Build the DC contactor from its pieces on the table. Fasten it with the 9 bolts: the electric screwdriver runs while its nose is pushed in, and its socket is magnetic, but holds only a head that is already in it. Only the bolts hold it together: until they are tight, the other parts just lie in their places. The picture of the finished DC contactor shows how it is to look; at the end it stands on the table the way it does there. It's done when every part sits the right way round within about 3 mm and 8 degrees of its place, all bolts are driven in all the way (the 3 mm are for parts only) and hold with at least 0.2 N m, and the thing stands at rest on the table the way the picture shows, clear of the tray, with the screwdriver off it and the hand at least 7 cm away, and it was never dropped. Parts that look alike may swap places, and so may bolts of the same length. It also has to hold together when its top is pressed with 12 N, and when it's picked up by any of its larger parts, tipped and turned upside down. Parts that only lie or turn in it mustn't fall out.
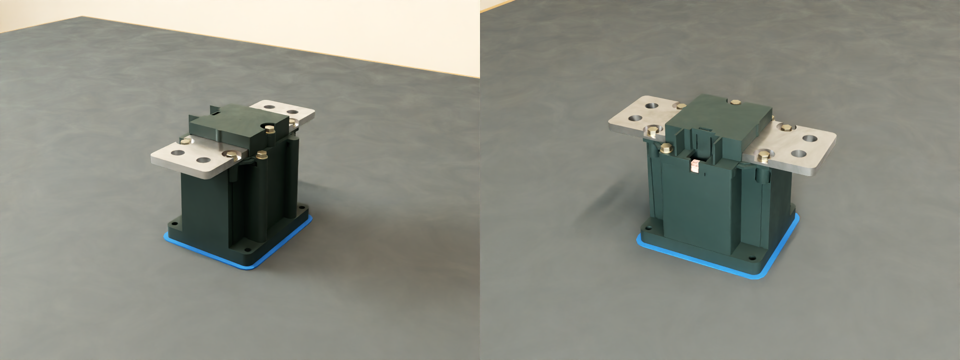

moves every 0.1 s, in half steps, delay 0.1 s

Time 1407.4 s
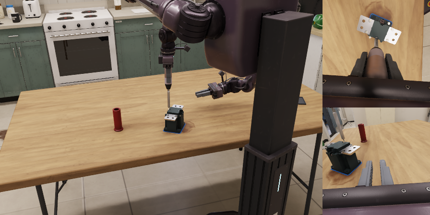C527 R540677638403515482482501598014e632598621 L504641599500600500496500400035e471529546

hold
L502496496
L501498494
hold
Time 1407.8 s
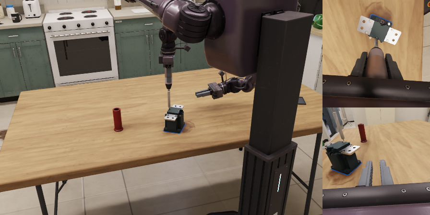C527 R540678638403515482482501598014e632598621 L504640599500600500496500400035e471529546

L497498495
L498498494
L499500496
hold
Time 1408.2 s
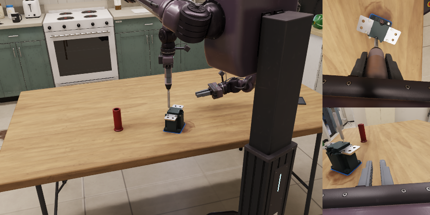C527 R540677638403515482482501598014e632598621 L504641599500600500496500400035e471529546

hold
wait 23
L500498497
L500506497
L499514496
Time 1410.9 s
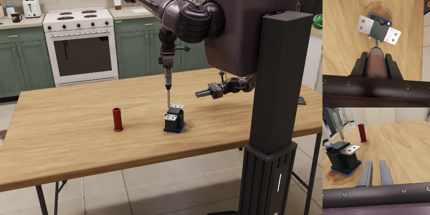C527 R540677638403515482482501598014e632598621 L504641599500600500496500400035e471529546

L499516496
L499516496
L500520497
L499518496
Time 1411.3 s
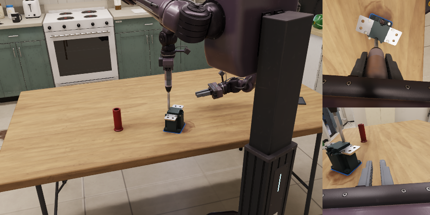C527 R540677638403515482482501598014e632598621 L504644599500600500496500400035e471531547

L499518496
L498518497
hold
hold
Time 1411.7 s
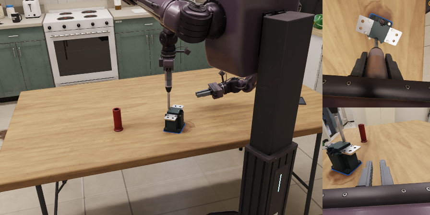C527 R540677637403515482482501598014e631598621 L504644599499600500497500400035e471532548

Le477544492
L499518496
hold
L498514494
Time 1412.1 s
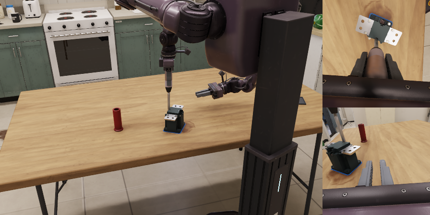C527 R540677637403515482482501598014e631598621 L504644599499600499496499400035e469536547

hold
hold
R499498498 L499512496
L499512496
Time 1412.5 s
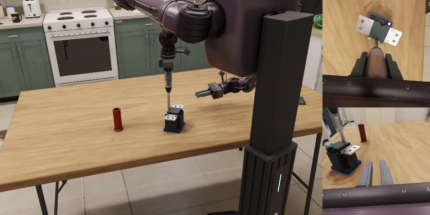C527 R540677637403515482482501598014e631598621 L504645599500600500497500400035e469536546

hold
L499514496
hold
hold
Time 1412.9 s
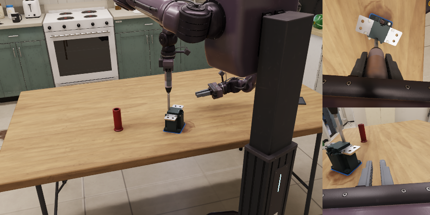C527 R540677637403515482482501598014e631598621 L504645599500600500497500400035e469536547

hold
hold
hold
L499514496
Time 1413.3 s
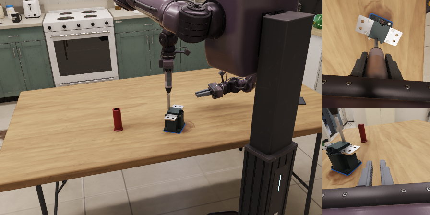C527 R540677638403515482482501598014e631598621 L504645599500600500496500400035e469536547

hold
hold
hold
hold
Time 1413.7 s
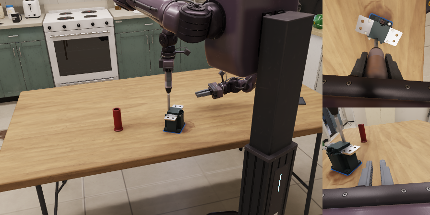C527 R540677637403515482482501598014e631598621 L504645599500600500497500400035e469536547

L499514496
hold
hold
hold
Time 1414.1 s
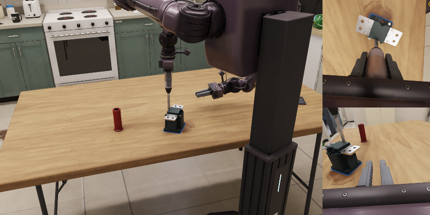C527 R540677637403515482482501598014e631598621 L504645599500600500497500400035e469537547

L499514496
hold
hold
L499514496502502499500
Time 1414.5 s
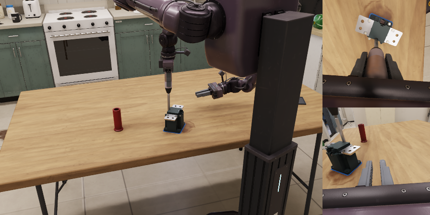C527 R540677637403515482482501598014e631598621 L504646599500600500497500400035e469537547

hold
hold
hold
hold
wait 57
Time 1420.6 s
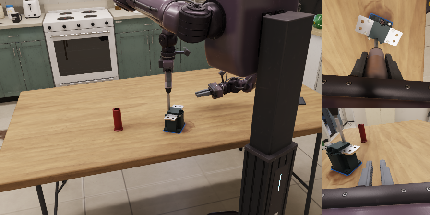C527 R540677637403515482482501598014e631598621 L504646599500600500496500400035e469537547

hold
hold
hold
hold
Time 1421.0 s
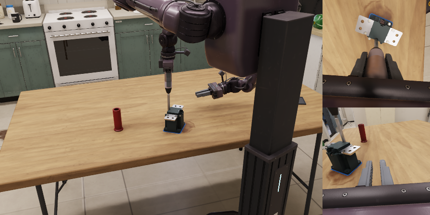C527 R540677637403515482482501598014e631598621 L504646599500600500496500400035e469537547

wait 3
L499512496
L499510496
L499504496
L501498494
L498488494
L495476493
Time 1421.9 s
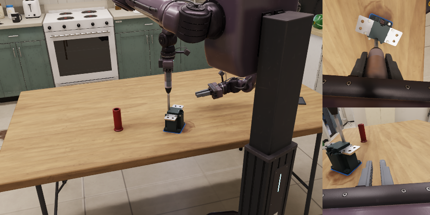C527 R540677638403515482482501598014e631598621 L504645599500600500496500400035e468536546

L483466493
L465462492
L448468492e487478475
L427476493
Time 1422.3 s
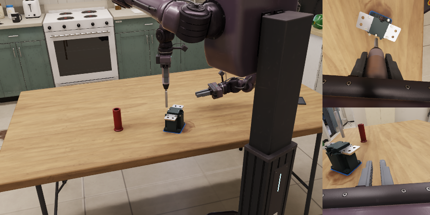C527 R540677638403515482482501598014e632598621 L500639598500600500496500400035e466533542

L409480493
L403480490
L401478491e479506463
L404478492
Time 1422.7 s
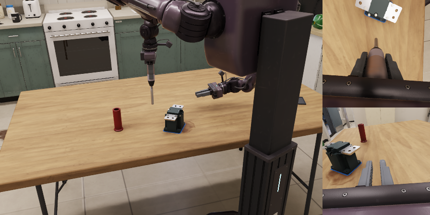C527 R540677638403515482482501598014e631598621 L481635597501600500496500400035e461530534

L405482490
L402482493e487514485
L405486493
L411492491
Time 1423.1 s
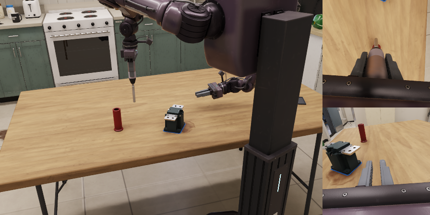C527 R540677638403515482482501598014e632598621 L459631597500600500496500400035e458532527

L425502491
L444514490
L465530492e497534509
L482542495
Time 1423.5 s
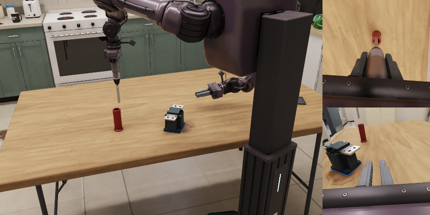C527 R539677638403515482482501598014e631598621 L442632595501600500496500400035e457534527

L494552495
L500558497e496546512
L504564495
L504568492
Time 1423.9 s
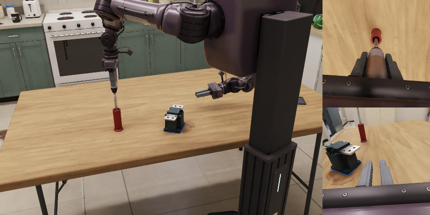C527 R540677638403515482482501598014e632598621 L439644595500600500496500400035e455543528

L504562495
L503548498
L503534498
L502522499
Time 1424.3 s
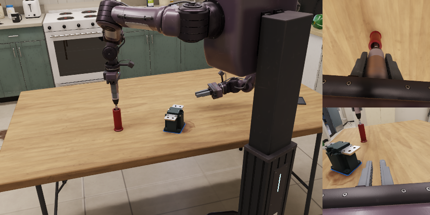C527 R539677638403515482482501598014e631598621 L440658594500600500496500400035e456551530

L499510498
hold
hold
hold
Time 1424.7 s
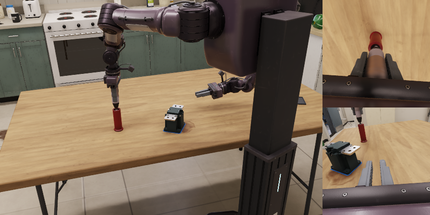C527 R540677638403515482482501598014e631598621 L439662595500600500496500400035e456554531

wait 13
L502498499
L500502500
L500506500
L500506500
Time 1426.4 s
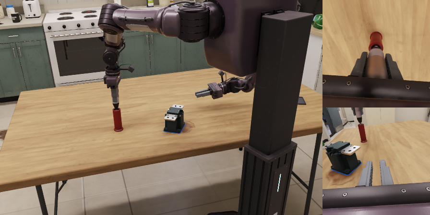C527 R540677638403515482482501598014e631598621 L439662595500600500496500400035e457554532

L502506499
L500506497
L500506497
L500506497
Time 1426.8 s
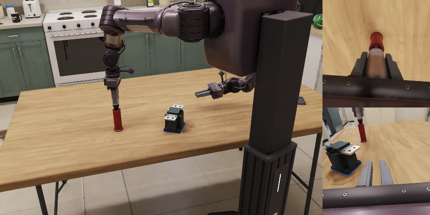C527 R540677638403515482482501598014e631598621 L439665595500600500496500400035e457556533

L500506497
L502506499
L502504499
hold
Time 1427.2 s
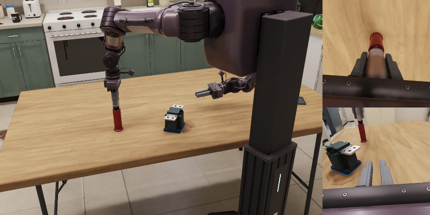C527 R540677637403515482482501598014e631598621 L439667595500600500496500400035e458557534

hold
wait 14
L500500500501500502527
hold
L500500500
